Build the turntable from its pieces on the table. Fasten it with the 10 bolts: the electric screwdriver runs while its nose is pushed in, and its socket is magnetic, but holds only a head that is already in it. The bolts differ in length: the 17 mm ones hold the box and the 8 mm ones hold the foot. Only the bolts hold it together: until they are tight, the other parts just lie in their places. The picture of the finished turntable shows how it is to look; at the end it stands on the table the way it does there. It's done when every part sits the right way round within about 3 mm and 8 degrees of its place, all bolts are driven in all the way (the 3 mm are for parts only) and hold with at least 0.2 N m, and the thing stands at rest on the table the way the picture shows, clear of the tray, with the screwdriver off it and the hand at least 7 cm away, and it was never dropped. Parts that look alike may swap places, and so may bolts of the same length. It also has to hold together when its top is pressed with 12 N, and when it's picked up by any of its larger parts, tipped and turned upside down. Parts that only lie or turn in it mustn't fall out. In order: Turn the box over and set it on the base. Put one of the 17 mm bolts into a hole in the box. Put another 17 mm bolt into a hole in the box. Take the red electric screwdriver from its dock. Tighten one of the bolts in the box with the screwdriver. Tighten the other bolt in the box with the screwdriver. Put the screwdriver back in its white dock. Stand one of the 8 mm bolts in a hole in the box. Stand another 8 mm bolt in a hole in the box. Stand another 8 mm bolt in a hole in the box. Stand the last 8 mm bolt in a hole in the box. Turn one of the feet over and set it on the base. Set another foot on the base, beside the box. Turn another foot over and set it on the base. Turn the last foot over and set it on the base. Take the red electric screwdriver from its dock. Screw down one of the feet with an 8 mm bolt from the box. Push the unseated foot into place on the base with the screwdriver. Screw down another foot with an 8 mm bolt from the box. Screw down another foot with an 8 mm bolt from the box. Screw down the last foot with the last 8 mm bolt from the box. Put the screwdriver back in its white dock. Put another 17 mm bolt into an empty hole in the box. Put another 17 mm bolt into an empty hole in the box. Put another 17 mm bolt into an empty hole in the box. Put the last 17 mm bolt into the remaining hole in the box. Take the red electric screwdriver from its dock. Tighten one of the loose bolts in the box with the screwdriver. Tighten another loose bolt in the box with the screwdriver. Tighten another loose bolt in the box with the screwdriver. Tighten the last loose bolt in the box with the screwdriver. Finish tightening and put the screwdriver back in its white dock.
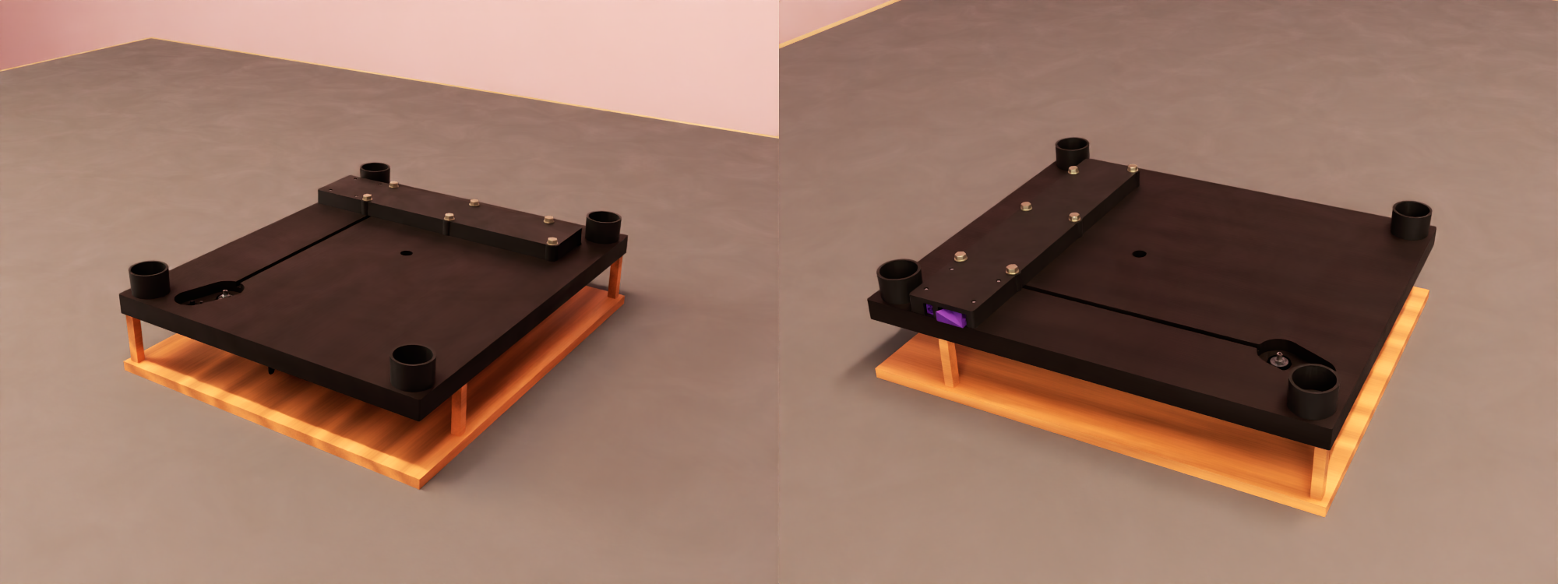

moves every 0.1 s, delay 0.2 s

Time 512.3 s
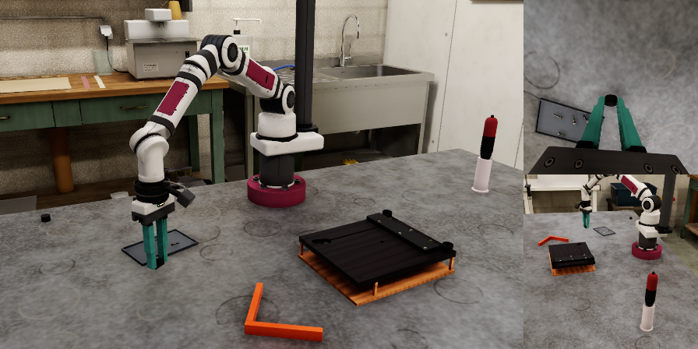C520 R446627467504600499445501417021

R511500511480508474500
R509500510481507477500
R507502508483506481500
R505506505488505487500
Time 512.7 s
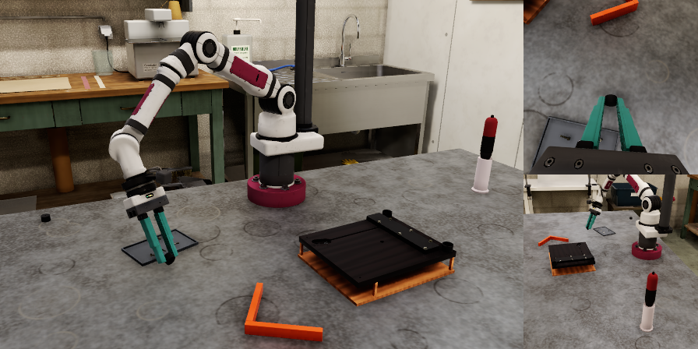C520 R450628472540586469436502423021

R504510503493503492500
R502511502
R500509501499500499500
R500505500
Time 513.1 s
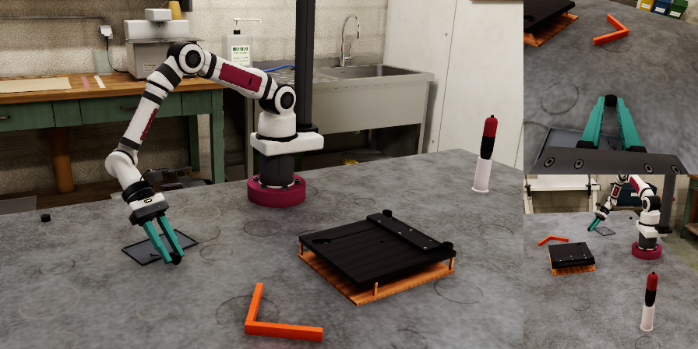C520 R453631474553569451431502428021

R500503500500500500515
R500501500500500500508
hold
hold
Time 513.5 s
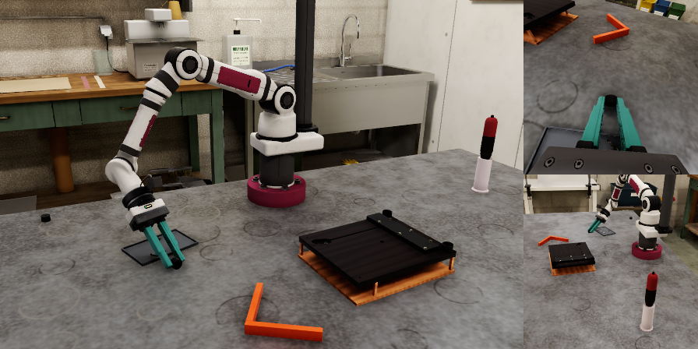C520 R453633475554568450431502428022

hold
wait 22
R500500500501500501503
R500499500504500505500
R500499500509500509500
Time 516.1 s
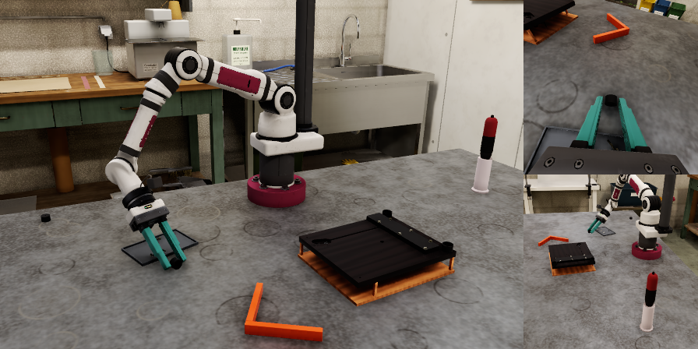C520 R453634475554568450431502428029

R500499500516500515500
R501498501521500520500
R500497500523500523500
R500498500524499524500
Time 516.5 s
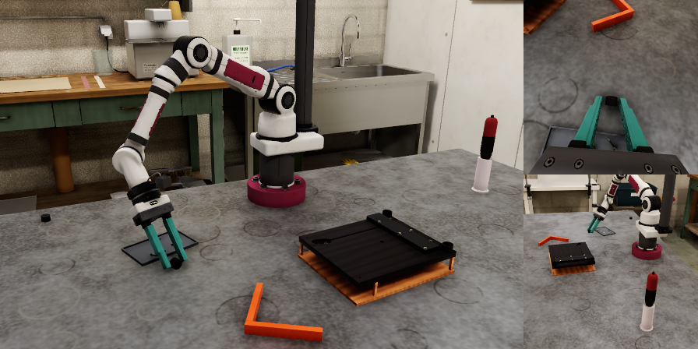C520 R453633475540584464430503428032

R500499499524499525500
R500499499524500525500
R499500500524500525500
R498500500524500525500
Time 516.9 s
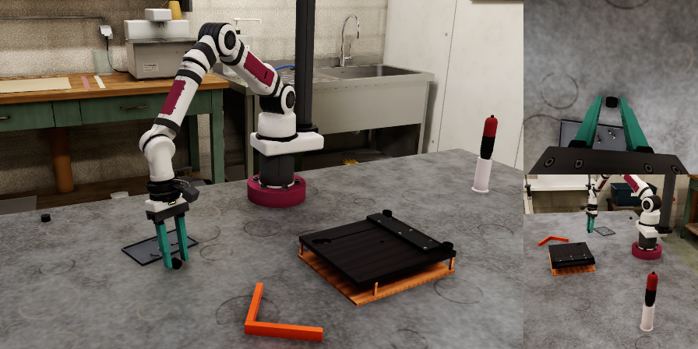C520 R453631475511599493430503429032

R498500500524500526500
R499501500525500526500
R499502501524500525500
R499503501523500523500
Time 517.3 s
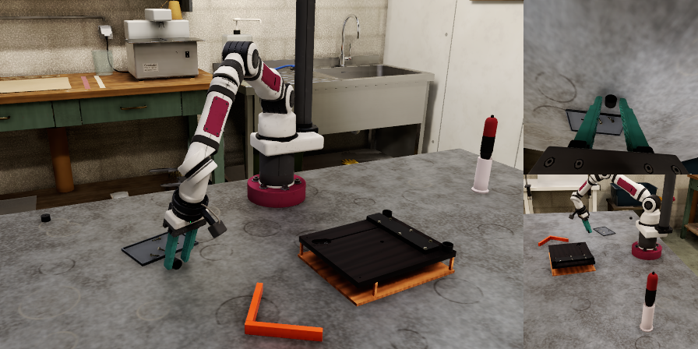C520 R454630474471590532429502429032

R500503501518500518500
R501503501512500513500
R501502502507500507500
R500502502503500502478
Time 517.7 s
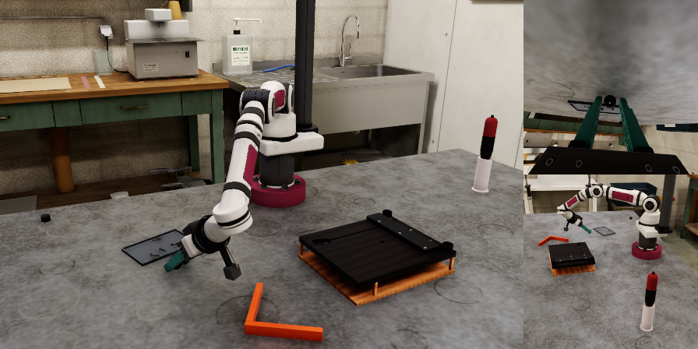C520 R454631473447565555429501430032

R500501501
hold
hold
hold
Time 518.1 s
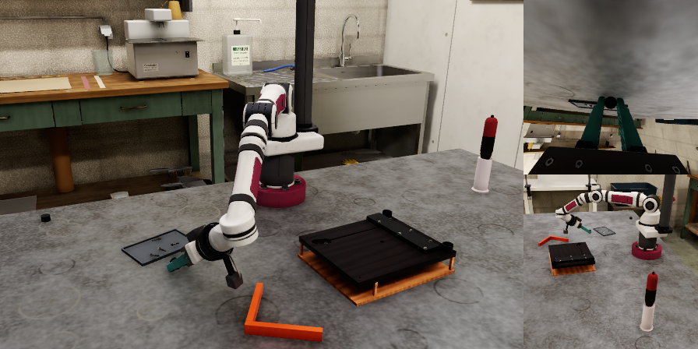C520 R454631473445561557429501430022

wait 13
R501497500
R503493499499499499500
R509490499496495496500
R517488498493490492500
R526489498490485487500
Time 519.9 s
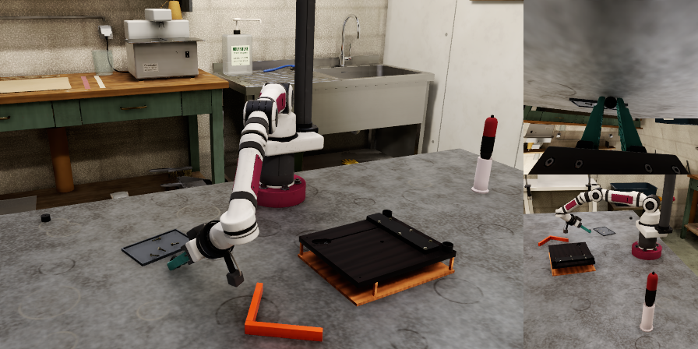C520 R455630473445561557429501429021

R533491498489482482500
R537492499489481479500
R538492500490480478500
R538493501492480477500
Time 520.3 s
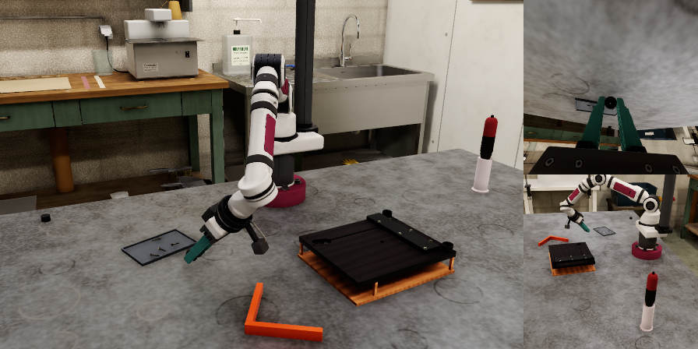C520 R465625473447577535447501415021

R537493503494480476500
R535493504495479475500
R535493505497479475500
R534493507499479476500
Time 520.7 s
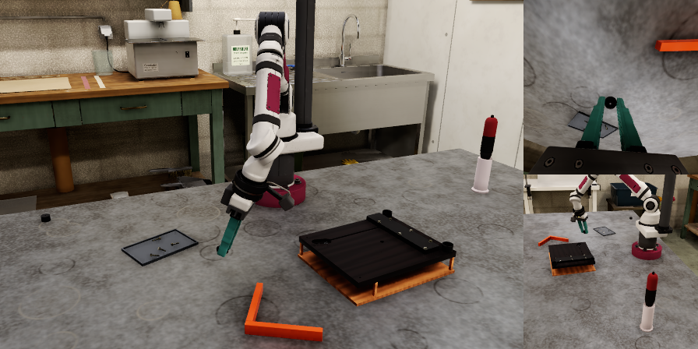C520 R481622473469594510476502403021

R533493508501479476500
R533493509503478475500
R532493510505478475500
R531493512507479476500
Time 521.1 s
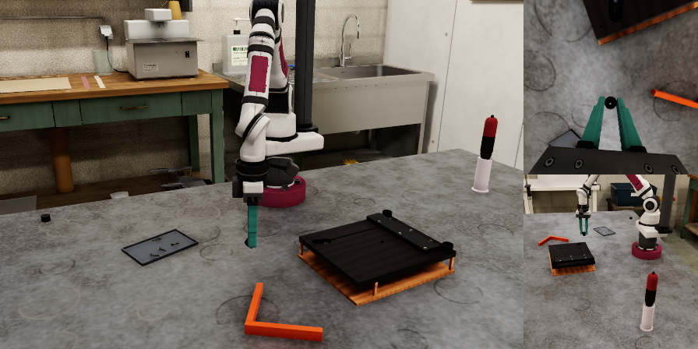C520 R495620476502600503508503400021

R531493513508479476500
R529493513509479478500
R525493512510481480500
R518495510508486485500
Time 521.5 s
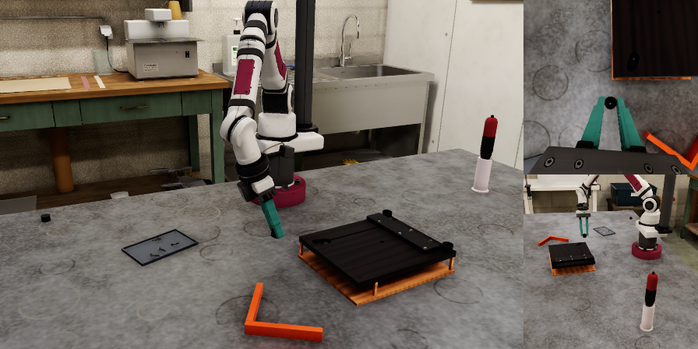C520 R509618481533593518541503409021

R512497507506491490500
R506499503503495495500
R502500501501498498500
R500500500
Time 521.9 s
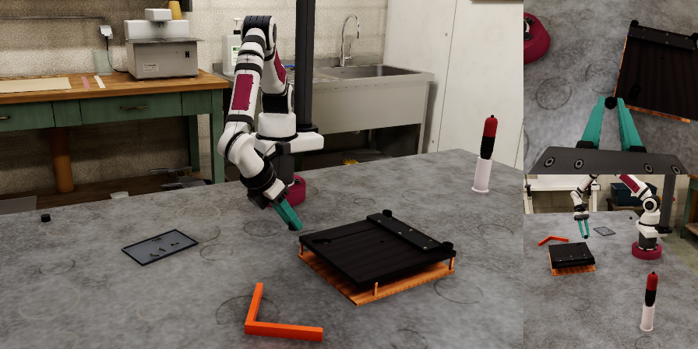C520 R516616485545582535559502419021

hold
R500500500
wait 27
R502501499
R505502498
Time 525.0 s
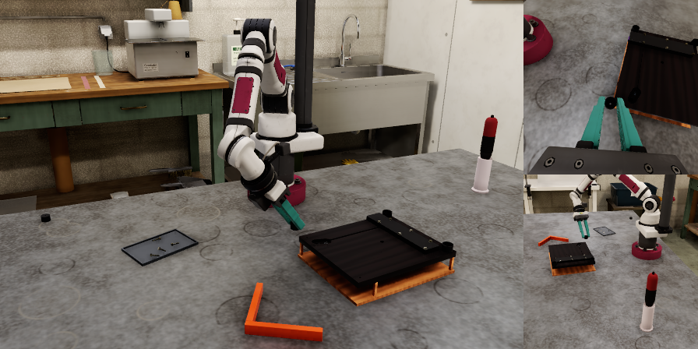C520 R518616485547580538561502421021

R509503497
R512505496
R512506496
R509507497
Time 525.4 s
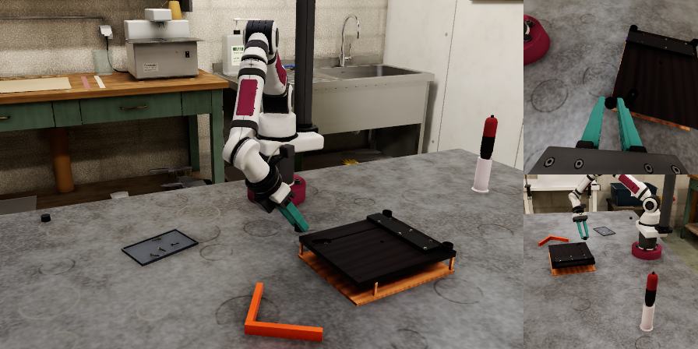C520 R520617484546580538562502421021

R506506498
R503504499
hold
hold
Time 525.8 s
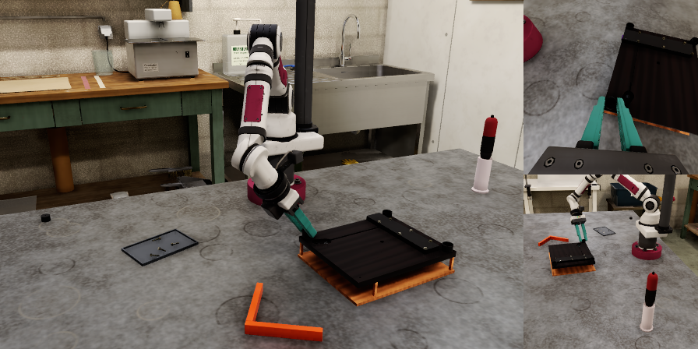C520 R524619483547580538562502421021

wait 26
R500501500
R499502500
R499503500
hold
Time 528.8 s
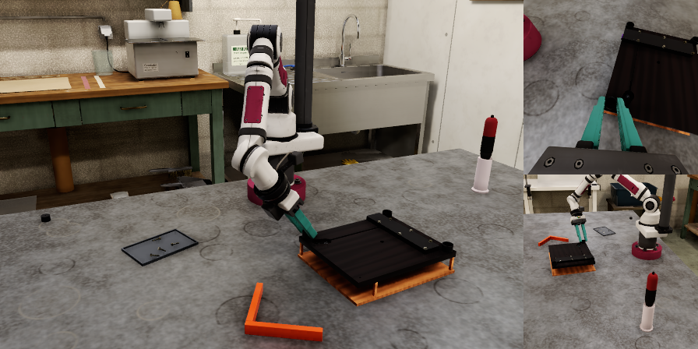C520 R524620483547580538561502421021

hold
hold
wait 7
R500501500500500500515
R500501500500500500506
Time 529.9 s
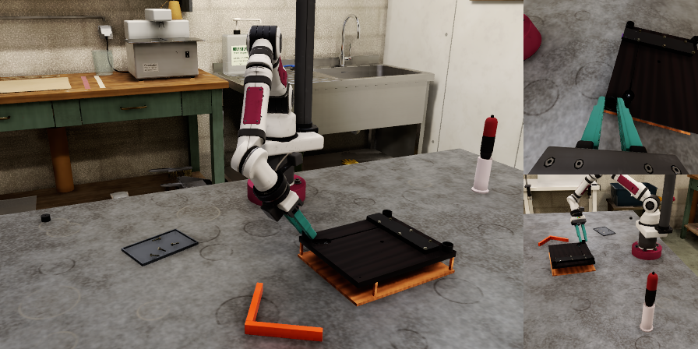C520 R524620483547580538561502421021

hold
hold
hold
hold
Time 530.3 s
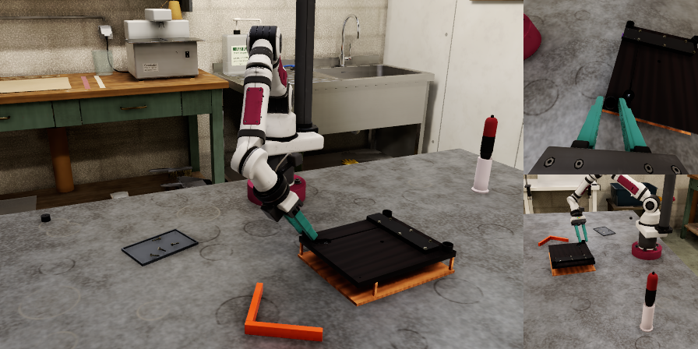C520 R524621483547580538561502421027

hold
R500498500
R500496500
R500491500
R500487500
R500487500
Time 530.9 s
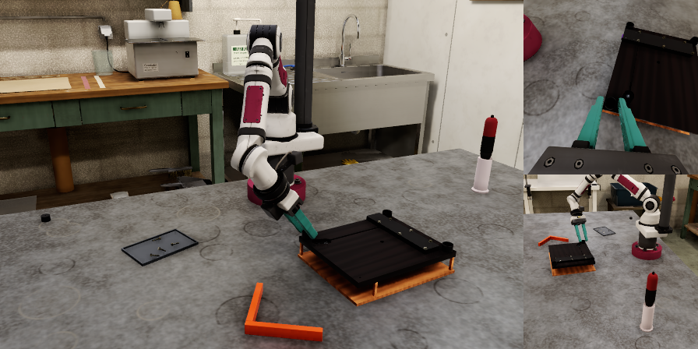C520 R524619483547580538561502421027

R500489500
R500493500
R500498500
hold
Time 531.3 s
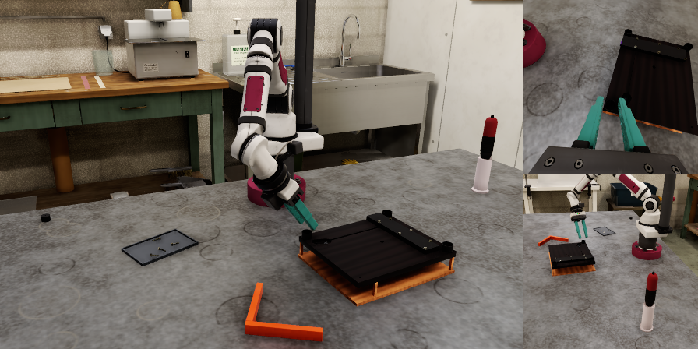C520 R524614483547580538561502421027

hold
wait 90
R499500499500500501504
R493500495499502502500
R485501490498504503503
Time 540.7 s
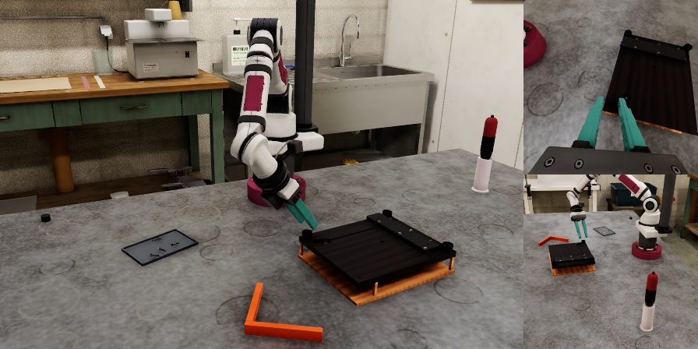C520 R524614483547580538561502421027

R472502484497507505500
R462503479495509507500
R455503478495510508500
R451503480495510509503
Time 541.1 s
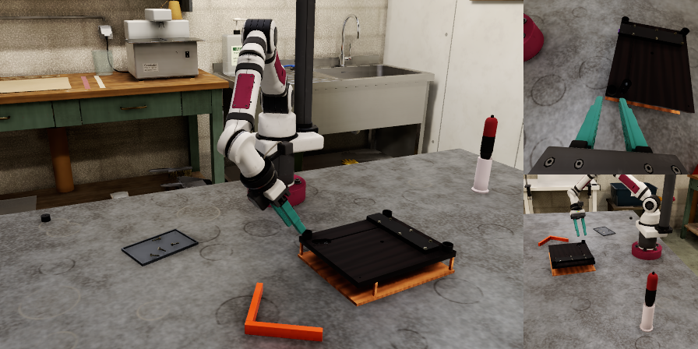C520 R514614478545584532555502416030

R448503482495510509500
R447503485495510509504
R447504489496510510500
R448504491497510510500
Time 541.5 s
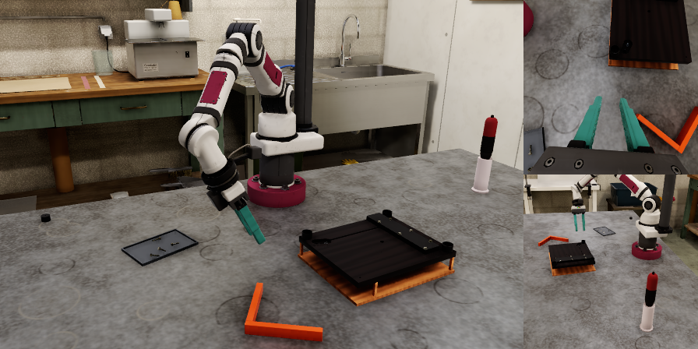C520 R493615470538590519541502409035

R447503494497509510500
R447502497497509509503
R446502499497509509500
R446503503498509510500
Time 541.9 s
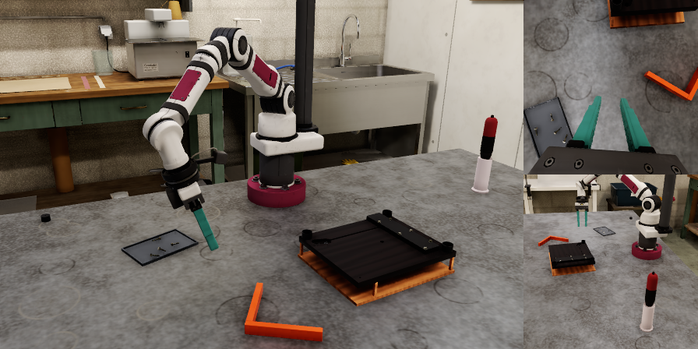C520 R470616467528595510527502404038

R446503506498509510500
R446502508499509509500
R448502511499509509500
R448503514499509509504
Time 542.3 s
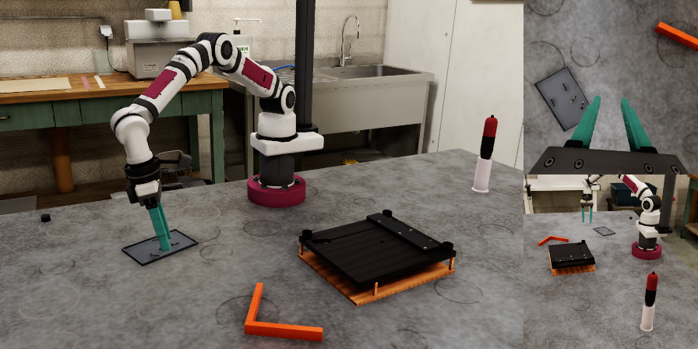C520 R446617469517598504514502401038

R448503516500508509500
R449503519500508509500
R451502521500508509500
R452502524500508509500
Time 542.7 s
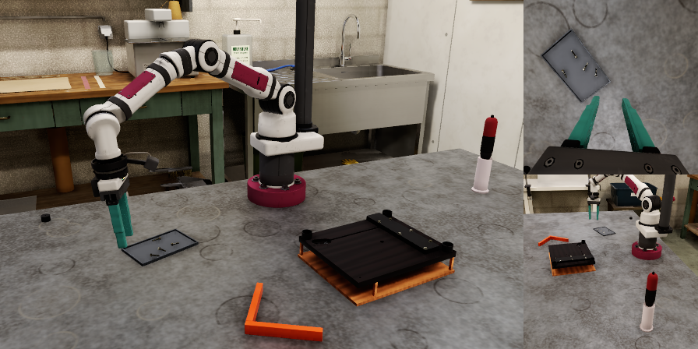C520 R424618475506600502500502400042

R452502526501508509500
R453502528501508509500
R455502530501508508500
R456502531501508508500
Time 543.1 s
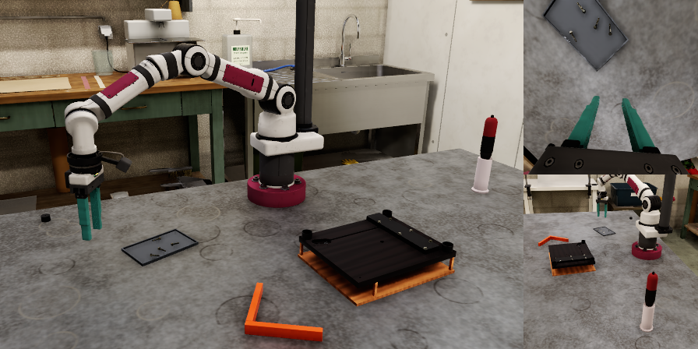C520 R403619486494600503488502401042

R458502533502507508500
R460502535502507508500
R461502538502508508500
R462502540503508508500
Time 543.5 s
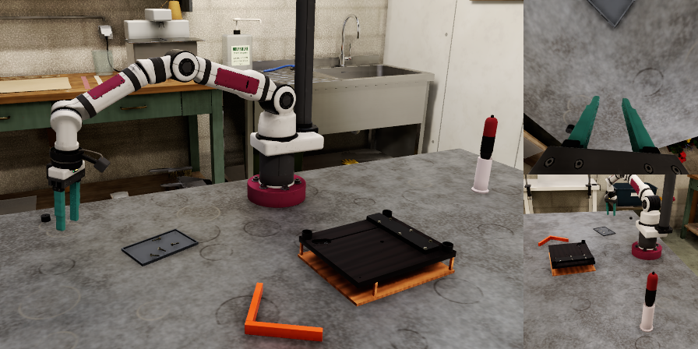C520 R385620500484599506476502403042

R463501541503507508500
R466501541503507507500
R469501540502507507500
R473502537502506506500
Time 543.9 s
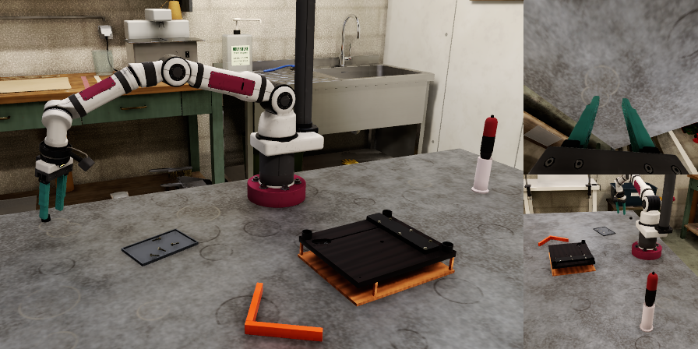C520 R369620518475596511465502406042

R480502528502504505500
R487502518502503504500
R494501509
hold
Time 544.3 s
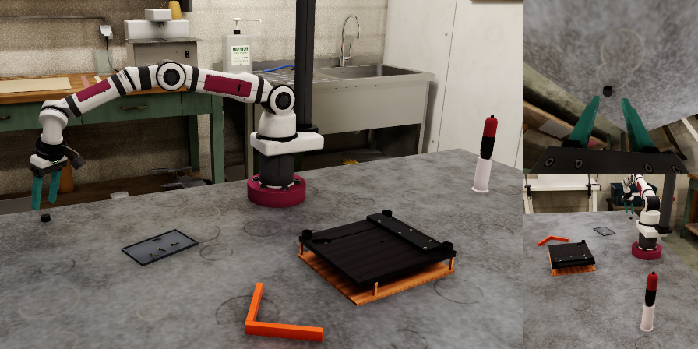C520 R359621532469594516458501409042

hold
hold
hold
hold
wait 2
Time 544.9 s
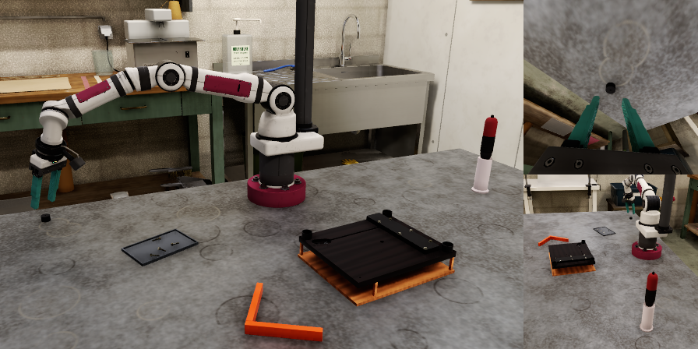C520 R358621533468593517457502410042

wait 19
R499502500501500502495
R499505501504500507500
R499510503507501513493
R499514503510501520500
R500516501509499520500
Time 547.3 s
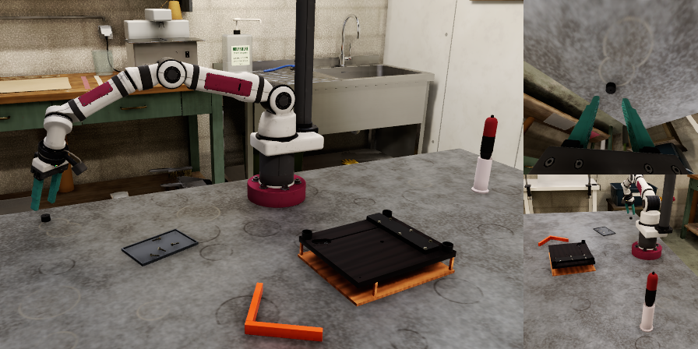C520 R358623534461590521456502410036

R500516498506499515500
R501514498504500509500
R501509499502500504500
R500505500501500501475
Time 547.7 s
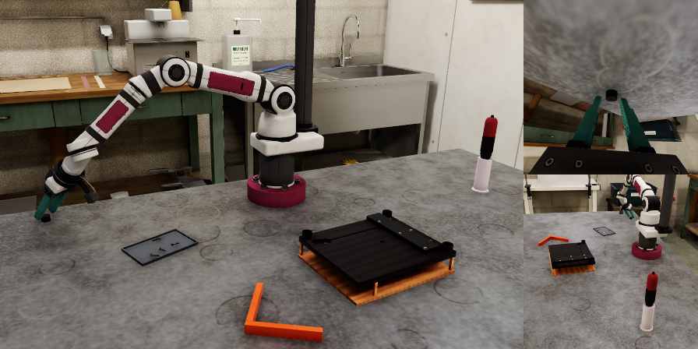C520 R358630534441575530456501410035

R500502500500500500500
hold
hold
hold
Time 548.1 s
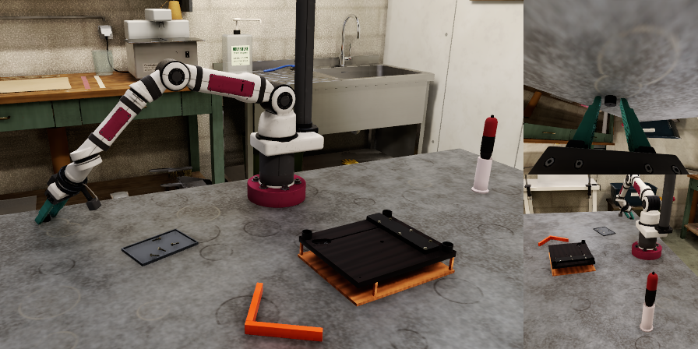C520 R358631534439573531456501410028

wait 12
R500499500
R500495500
R501491500500501499500
R505488500498503496500
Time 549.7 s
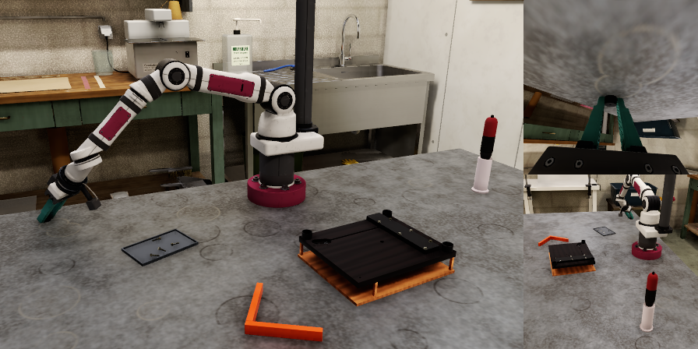C520 R358631534439573531456501410021

R510487500495507491500
R516491500492511485500
R523496499488515481500
R526499498484517478500
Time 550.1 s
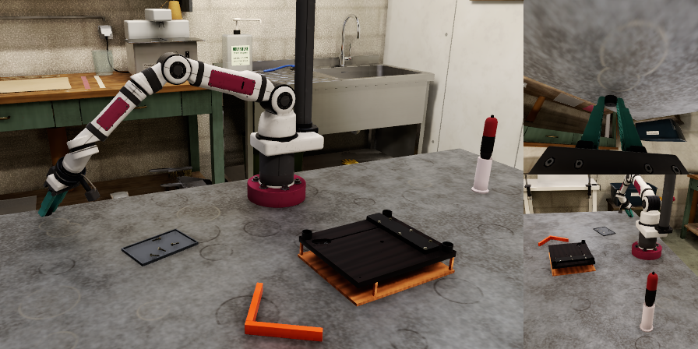C520 R360626534445578531452501412021

R528500498482518478500
R528501497480518479500
R528501498479518480500
R528500498478518481500
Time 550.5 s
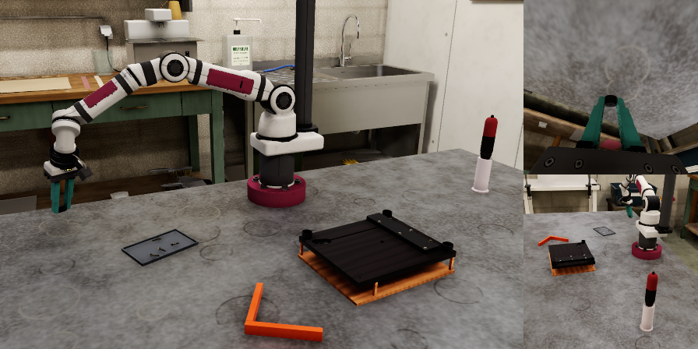C520 R371626534478595521432501427021

R528500499477518482500
R527500500475518485500
R527500501474518487500
R528500501473518488500
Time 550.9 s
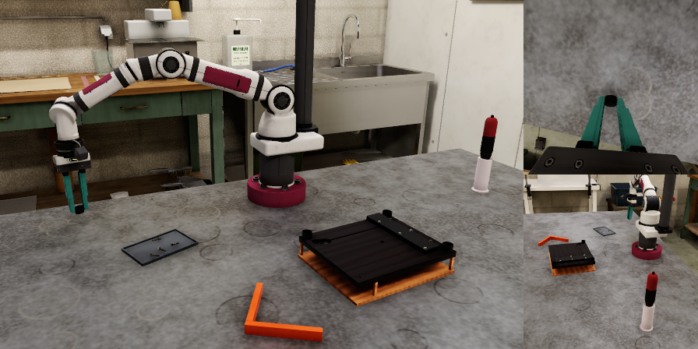C520 R383626534507599491415501447021

R528500501473518489500
R525501502475517491500
R522502502478515494500
R516506502483511496500
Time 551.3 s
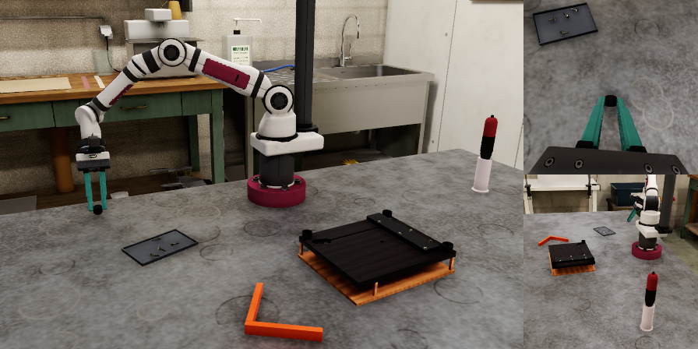C520 R395627534515585450404501472021

R509509502490507498500
R505510501495503499500
R502510500
R500507500
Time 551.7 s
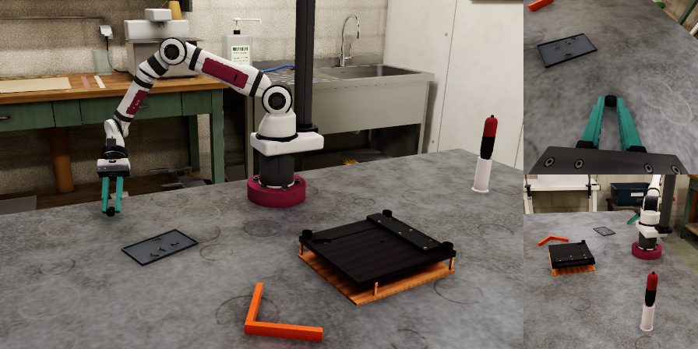C520 R403630535509569428401501489021

R500503500501500500514
R501501500501500500508
R500501500500500500500
hold
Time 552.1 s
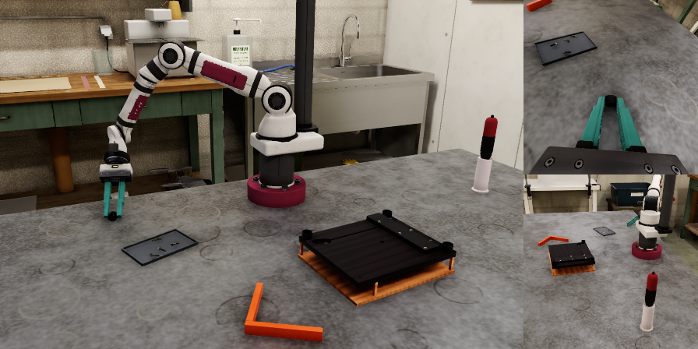C520 R403633535509568427401502489025

R500500500
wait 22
R500500500500500500503
R500500500504500501500
R500499500510500501500
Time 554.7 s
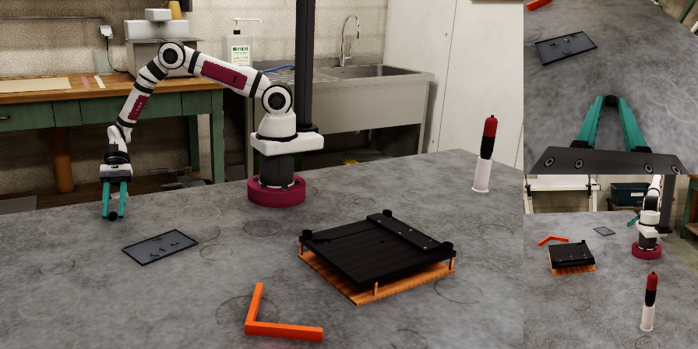C520 R403633535509568427401502489029

R500498500519500501500
R500498500528500502500
R500498500532500503500
R500498501534500503500
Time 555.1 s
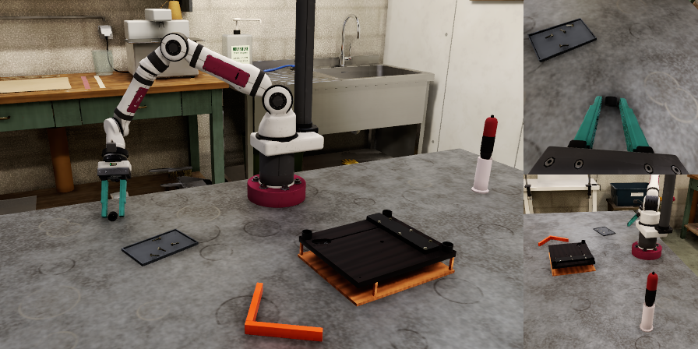C520 R403633535508582443401502490032

R500499500534499503500
R499499500534499503500
R499500500534500504500
R499500501535500504500
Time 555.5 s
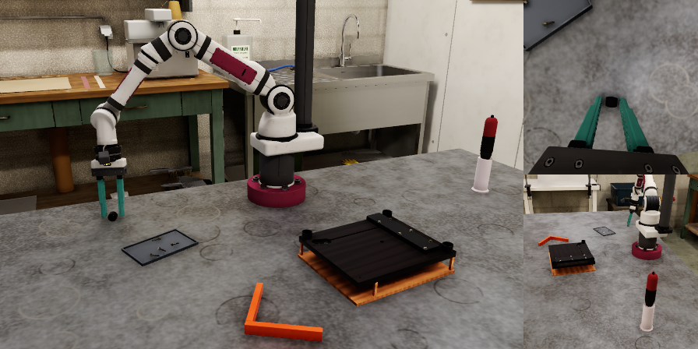C520 R403631535504599489401503490032

R499501501535500504500
R499501501535500504500
R500502501535500504500
R500503501534500503500
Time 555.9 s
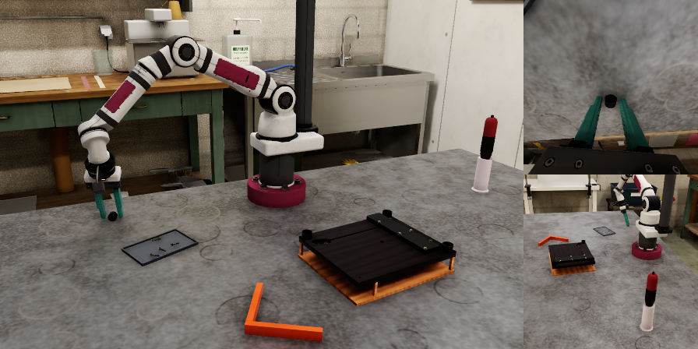C520 R403630534499592539400502491032

R500503501528500503500
R501502501520500502500
R502502501512500501500
R502502501505500500478
